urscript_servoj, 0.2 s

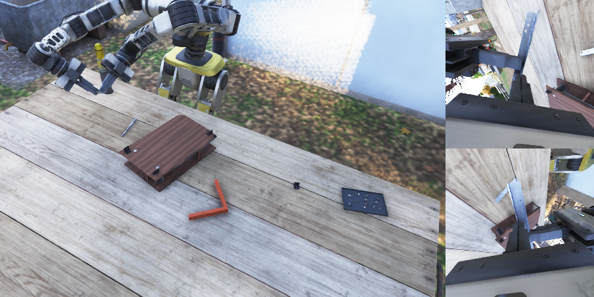R joints 73 26 -62 61 -67 98 -38, 496 -87 199, -37 61 -70, -85 8 52, 1. L joints 114 -2 -122 110 -137 75 -1, 486 -53 212, 86 -8 -51, -36 61 -70, 0. Torso joints 384. Base. Camera 1196 763 921, -65 -30 -70, -46 89 6
servoj([1.2698, 0.4544, -1.0766, 1.0680, -1.1760, 1.7167, -0.6593]) # right
rq_move(253) # right
servoj([1.9854, -0.0276, -2.1297, 1.9139, -2.3941, 1.3077, -0.0171]) # left
rq_move(255) # left
set_torso([0.384])
set_base([0.000, 0.000, 0.0000])

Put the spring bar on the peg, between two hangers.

rq_move(218) # right
servoj([1.9851, -0.0276, -2.1299, 1.9142, -2.3954, 1.3081, -0.0159]) # left
